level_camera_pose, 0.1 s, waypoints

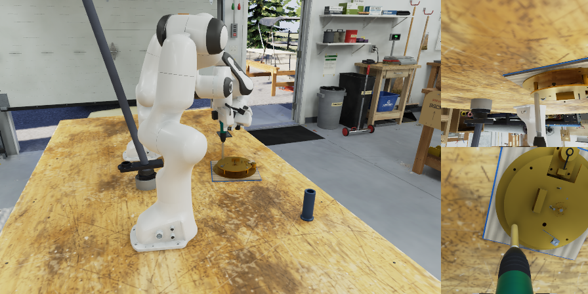R 16 449 1399, 3 100 1, 31 0 -95, 30. L 55 521 1603, -33 66 -68, 90 0 -43, 3. Camera 654, 0 37 93, 100 0 0
R504612600503600501531500405030 L514630651467566432590500457003

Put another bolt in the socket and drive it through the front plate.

R504613600502600502531501405001 L516627638490531405599500489000
